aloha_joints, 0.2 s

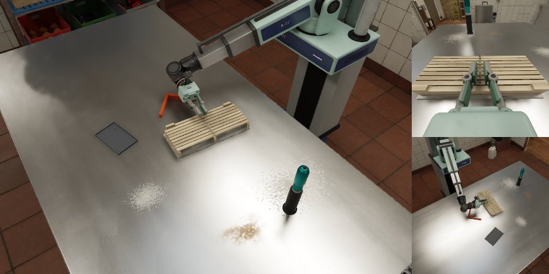R joints 16 70 102 102 79 -96 67, 677 52 77, 12 98 -15, 99 -12 4, 13. Torso joints 605. Base. Camera 1202 821 987, -38 -54 -75, -82 58 0
[0.281, 1.230, 0.102, 0.102, 1.377, -1.672, 1.171, 0.14, 0.605, 0.000, 0.000, 0.000]

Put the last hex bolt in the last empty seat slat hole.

[0.283, 1.276, 0.105, 0.105, 1.337, -1.676, 1.103, 0.14, 0.605, 0.000, 0.000, 0.000]
